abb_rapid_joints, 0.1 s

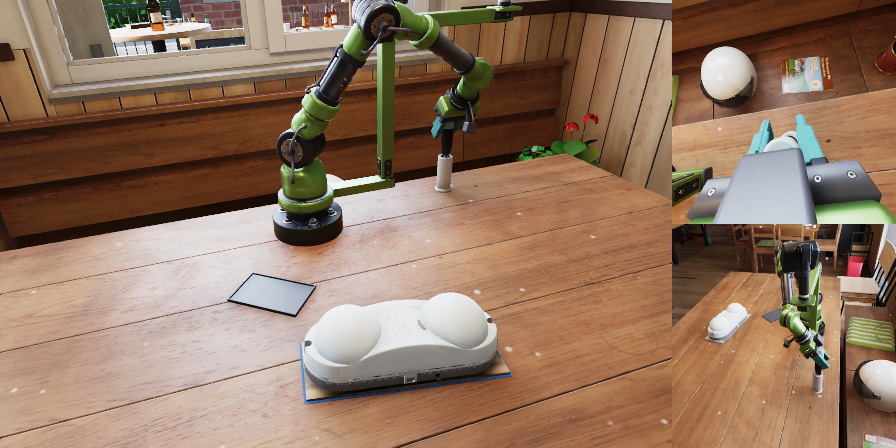R joints -48 30 48 103 1 66 -117, -97 411 163, -61 0 -79, 0 100 0, 35. Camera 967 -203 556, -84 24 -49, 30 95 -5
MoveAbsJ [-47.9,29.9,48.0,102.8,0.9,65.9,-117.2], vmax, fine, tool0;
g_MoveTo 34.7;

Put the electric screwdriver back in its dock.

MoveAbsJ [-48.2,30.8,47.7,103.4,1.0,64.5,-117.1], vmax, fine, tool0;
g_MoveTo 0.0;
